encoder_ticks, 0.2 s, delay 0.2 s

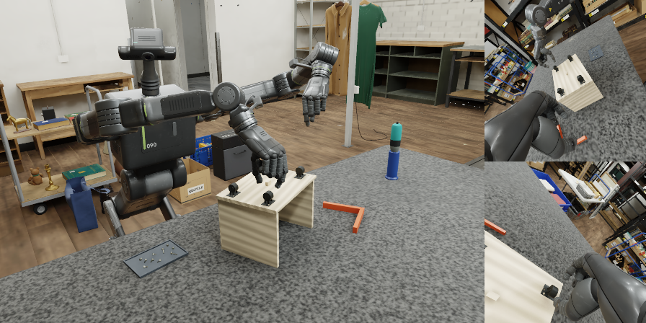R joints 117 3 -93 51 -93 68 -152, 677 39 230, -2 -4 -100, 93 37 -3, 21, tips 15 22 124, 15 72 125, 6 43 74, -10 40 66, -21 39 59. L joints 127 70 -90 86 122 -87 -38, 479 368 285, 0 0 -100, -50 87 0, 22, tips 15 -21 124, 15 -72 126, 7 -44 74, -10 -40 66, -22 -39 59. Torso joints 177. Base. Camera 1338 -477 600, -78 52 -35, 57 82 -4
3374,2079,985,2625,988,2819,324,21,15,22,124,15,72,125,6,43,74,-10,40,66,-21,39,59,3490,2850,1028,3026,3431,1054,1621,22,15,-21,124,15,-72,126,7,-44,74,-10,-40,66,-22,-39,59,177,0,0,2048

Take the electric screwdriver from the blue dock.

3381,2076,989,2614,993,2827,316,21,15,22,124,15,72,125,6,44,74,-10,40,66,-21,39,60,3489,2849,1028,3026,3431,1054,1621,22,15,-21,124,15,-72,126,7,-44,74,-10,-41,66,-22,-39,59,177,0,0,2048
